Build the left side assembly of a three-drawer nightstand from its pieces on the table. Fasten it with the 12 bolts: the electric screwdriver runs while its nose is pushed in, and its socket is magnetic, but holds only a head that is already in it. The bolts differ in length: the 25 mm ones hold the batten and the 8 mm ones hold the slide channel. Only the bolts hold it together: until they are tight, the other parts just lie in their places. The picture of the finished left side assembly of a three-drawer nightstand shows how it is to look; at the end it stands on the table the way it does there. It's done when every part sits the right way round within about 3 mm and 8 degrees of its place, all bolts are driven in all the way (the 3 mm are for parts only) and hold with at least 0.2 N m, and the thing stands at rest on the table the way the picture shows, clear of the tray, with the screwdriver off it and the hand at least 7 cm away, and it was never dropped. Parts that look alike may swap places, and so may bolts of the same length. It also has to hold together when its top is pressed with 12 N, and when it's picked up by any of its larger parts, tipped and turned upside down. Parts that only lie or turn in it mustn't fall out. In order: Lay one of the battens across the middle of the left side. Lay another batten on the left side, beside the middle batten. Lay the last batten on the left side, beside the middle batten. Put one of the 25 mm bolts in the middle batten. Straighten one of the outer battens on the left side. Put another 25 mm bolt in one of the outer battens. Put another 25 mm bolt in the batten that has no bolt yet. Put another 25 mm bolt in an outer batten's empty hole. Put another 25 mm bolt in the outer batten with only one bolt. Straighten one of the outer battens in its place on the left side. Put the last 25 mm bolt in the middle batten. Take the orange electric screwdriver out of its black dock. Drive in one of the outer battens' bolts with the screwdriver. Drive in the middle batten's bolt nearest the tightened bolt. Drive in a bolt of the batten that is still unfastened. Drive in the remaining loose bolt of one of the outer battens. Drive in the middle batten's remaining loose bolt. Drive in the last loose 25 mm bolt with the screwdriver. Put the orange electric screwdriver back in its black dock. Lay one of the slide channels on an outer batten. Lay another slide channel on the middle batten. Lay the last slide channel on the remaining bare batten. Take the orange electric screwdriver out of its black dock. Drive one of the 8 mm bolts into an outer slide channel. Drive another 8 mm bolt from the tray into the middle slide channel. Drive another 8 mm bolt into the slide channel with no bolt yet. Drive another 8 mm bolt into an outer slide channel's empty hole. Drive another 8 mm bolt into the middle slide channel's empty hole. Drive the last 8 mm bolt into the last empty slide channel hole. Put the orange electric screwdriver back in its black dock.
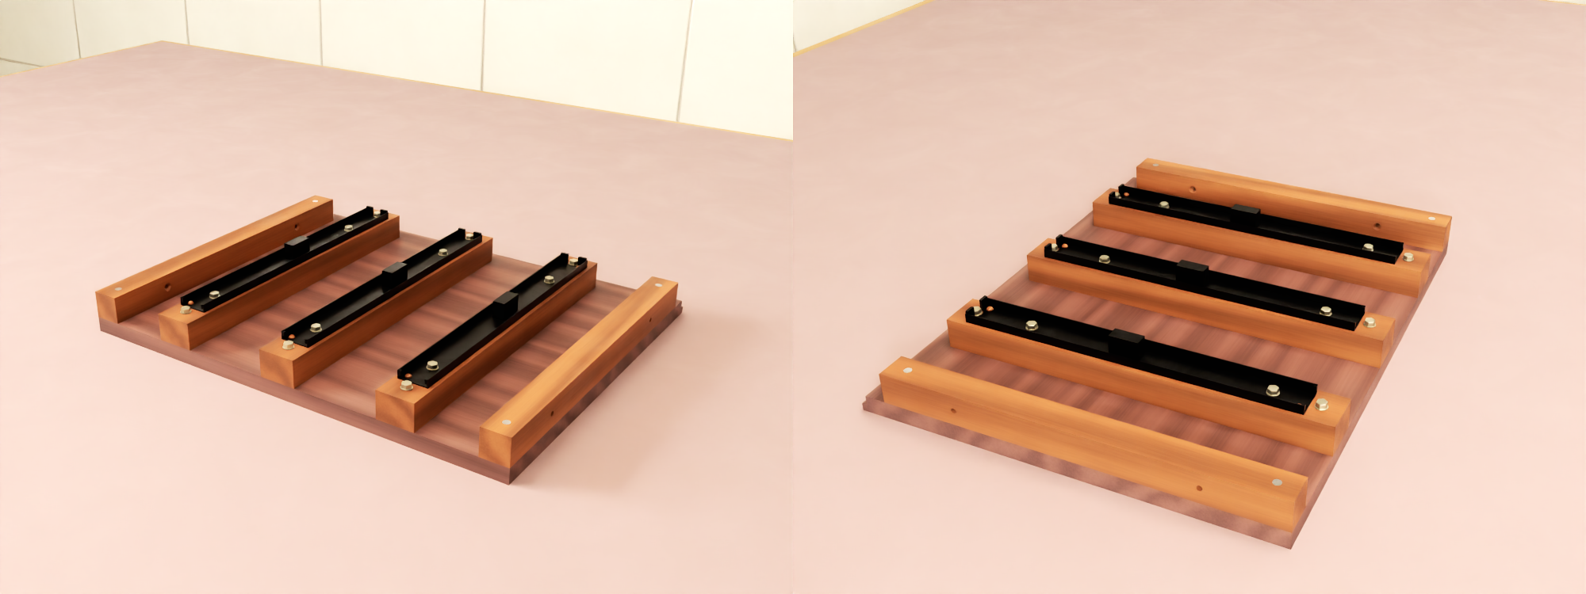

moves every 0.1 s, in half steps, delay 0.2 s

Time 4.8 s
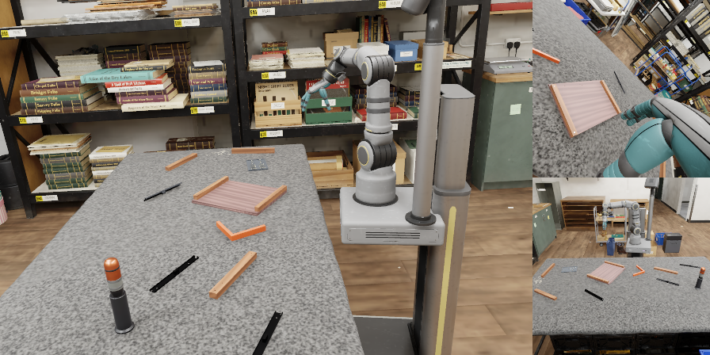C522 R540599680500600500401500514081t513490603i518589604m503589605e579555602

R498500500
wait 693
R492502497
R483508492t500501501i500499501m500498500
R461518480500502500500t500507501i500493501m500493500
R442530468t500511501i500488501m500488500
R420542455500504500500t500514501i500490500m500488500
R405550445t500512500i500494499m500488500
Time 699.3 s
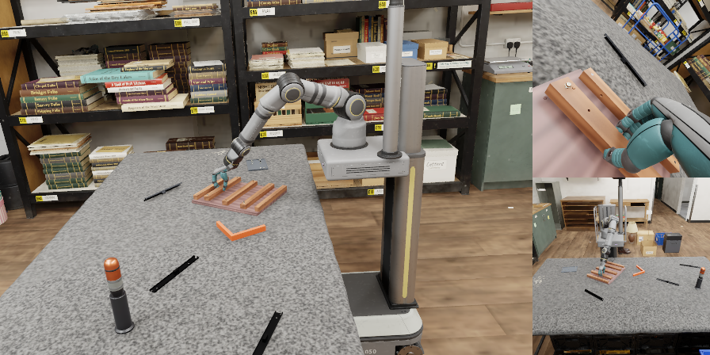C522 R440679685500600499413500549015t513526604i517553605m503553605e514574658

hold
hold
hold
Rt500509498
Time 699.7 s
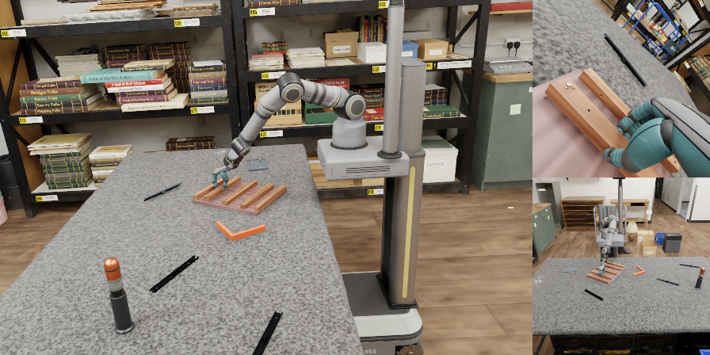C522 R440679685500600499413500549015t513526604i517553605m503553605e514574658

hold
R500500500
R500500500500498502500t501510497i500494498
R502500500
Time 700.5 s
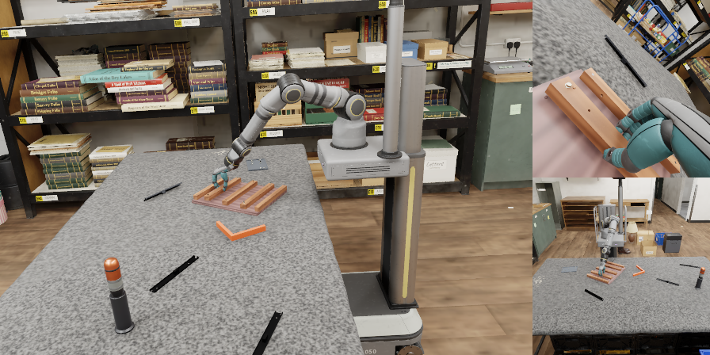C522 R440679684498600499413499548015t513526604i518553605m503553605e514575657

hold
R502500500
hold
hold
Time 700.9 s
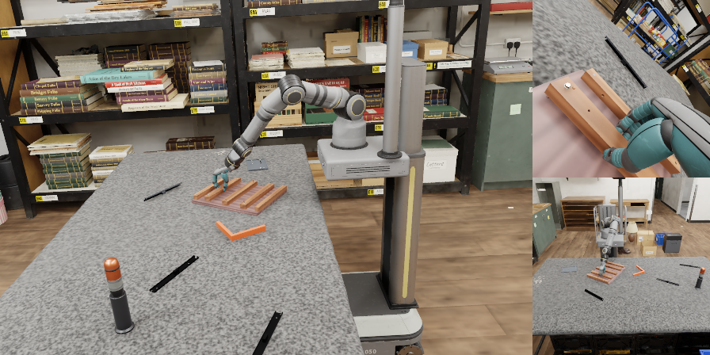C522 R440679684497600500412498548015t513526604i518553605m503553605e515576655

hold
hold
hold
hold
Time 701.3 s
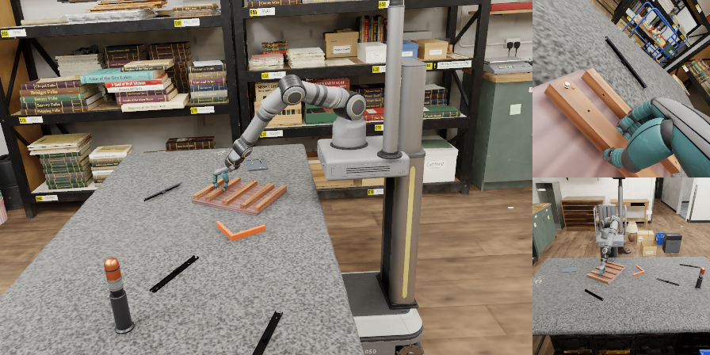C522 R440679684497600500412498548015t513526604i518553605m503553605e515576654

hold
hold
hold
hold
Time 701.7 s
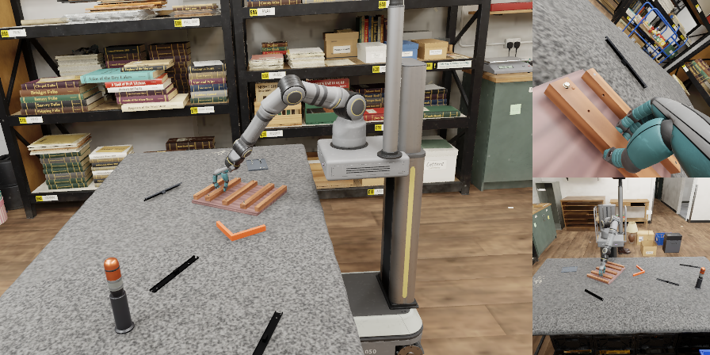C522 R440679684497600500412498548015t513526604i518553605m503553605e515576654

hold
hold
hold
hold
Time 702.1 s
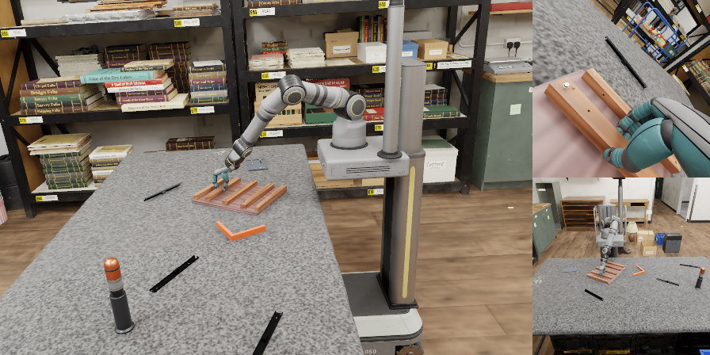C522 R440679684497600500412498548015t513526604i518553605m503553605e515576654

hold
hold
hold
hold
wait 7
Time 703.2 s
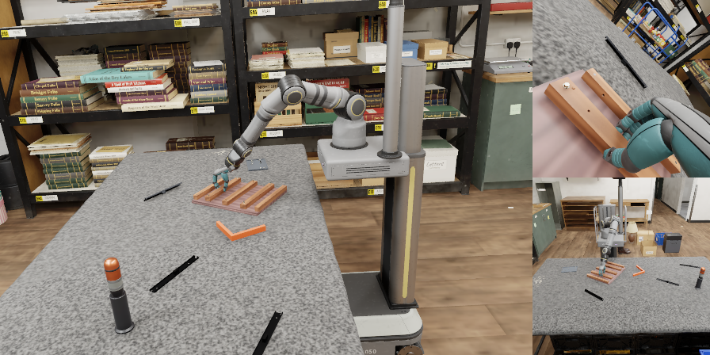C522 R440679684497600500412498548015t513526604i518553605m503553605e515576654

hold
hold
hold
hold
